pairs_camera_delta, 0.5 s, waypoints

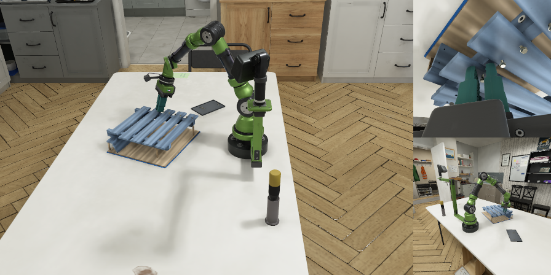R -213 -133 1891, -26 89 39, 42 46 -78, 11. Camera 971, -3 -85 -52

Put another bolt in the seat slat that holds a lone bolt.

position x=+6 y=-19 z=-9 rotation rx=+1.4 ry=+1.9 rz=-2.2
